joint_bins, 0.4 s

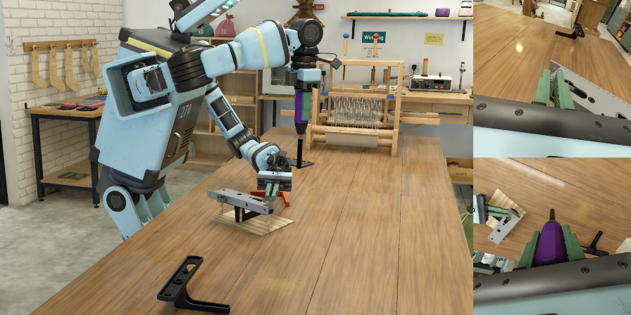R joints 125 49 -88 81 -81 106 3, 531 -349 403, 0 0 -100, 50 -86 0, 34. L joints 48 8 -58 82 -88 36 -66, 421 -174 112, 4 -97 -23, -100 -5 0, 8. Torso joints 471. Base. Camera 706 -1750 637, -24 94 -24, 97 24 1

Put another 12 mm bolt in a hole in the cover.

128 128 128 128 128 128 128 0 128 128 128 128 128 128 128 52 128 128 128 128
